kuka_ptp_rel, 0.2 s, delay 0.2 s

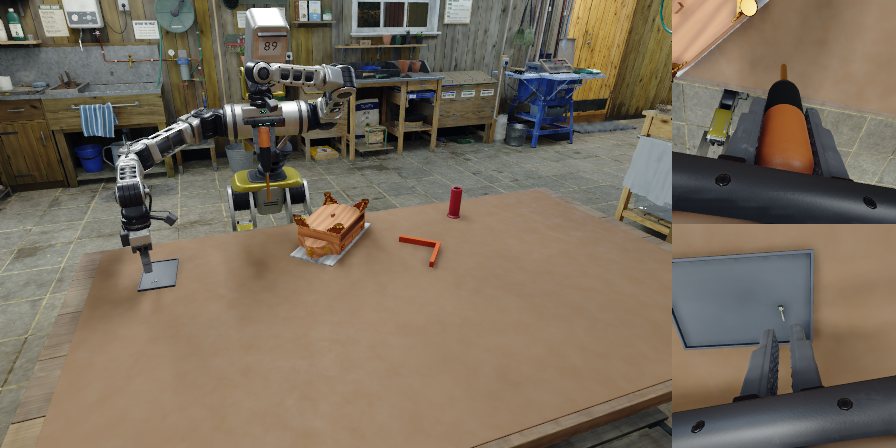R joints 75 48 -74 57 -101 89 -91, 546 -410 817, 0 0 -100, 99 15 0, 12. L joints 121 2 -92 74 -60 98 74, 403 -55 1077, 0 0 -100, 0 -100 0, 33. Torso joints 331. Base. Camera 1610 -195 1407, -86 25 -44, 29 96 0

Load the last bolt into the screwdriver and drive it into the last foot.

L: PTP_REL {A1 0.00, A2 -0.07, A3 0.00, A4 -0.08, A5 0.00, A6 0.00, A7 -0.01}
L: GRIP(0.4)
